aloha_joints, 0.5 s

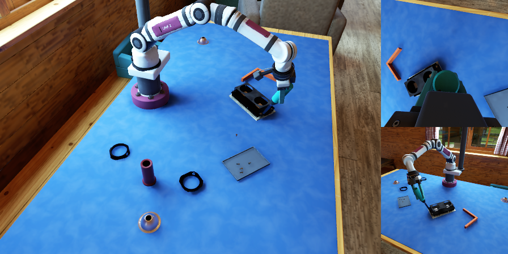R joints 11 52 58 2 80 -56, 552 -11 158, 14 36 -92, 25 -91 -32, 33. Camera 486 -901 814, -22 67 -71, 95 31 0
[0.189, 0.907, 1.016, 0.027, 1.394, -0.974, 0.42]

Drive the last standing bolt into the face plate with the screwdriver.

[0.193, 0.903, 0.981, 0.006, 1.440, -0.978, 0.00]
